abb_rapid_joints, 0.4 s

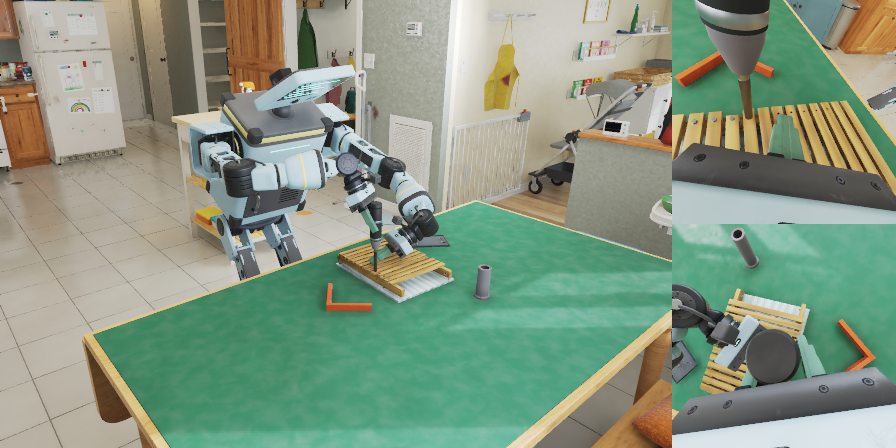R joints 117 18 -85 86 -113 71 -134, 631 -3 202, 47 23 -85, 43 -90 0, 36. L joints 99 12 -86 38 -42 79 -101, 589 25 60, -33 -78 -53, -92 39 0, 0. Torso joints 389. Base. Camera 1716 -1017 804, -73 57 -37, 62 78 0
T_ROB_R: MoveAbsJ [117.1,17.6,-85.3,86.2,-113.1,71.4,-134.1], vmax, fine, tool0;
T_ROB_R: g_MoveTo 36.5;
T_ROB_L: MoveAbsJ [99.1,12.5,-86.1,38.3,-41.9,79.1,-100.9], vmax, fine, tool0;
T_ROB_L: g_MoveTo 0.0;
Set_torso [389.4];
Set_base [0.0,0.0,0.0];

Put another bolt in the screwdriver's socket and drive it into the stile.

T_ROB_R: MoveAbsJ [116.8,17.3,-85.5,85.5,-112.8,71.1,-134.4], vmax, fine, tool0;
T_ROB_R: g_MoveTo 26.4;
T_ROB_L: MoveAbsJ [99.2,12.3,-86.1,37.9,-41.9,79.2,-101.0], vmax, fine, tool0;
Set_base [0.2,0.0,0.0];
